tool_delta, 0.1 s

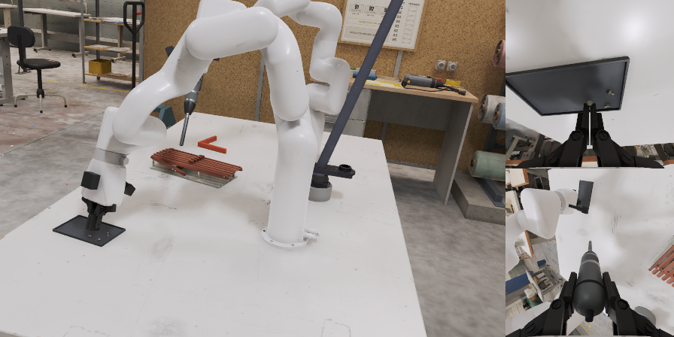R -145 239 1358, -7 76 -64, 8 65 76, 35. L -336 549 1017, -16 95 -28, 87 0 -50, 2. Camera 593, 4 35 94, 99 -10 0

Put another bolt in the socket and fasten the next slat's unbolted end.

R500499499501500500485 L499499497500501500498
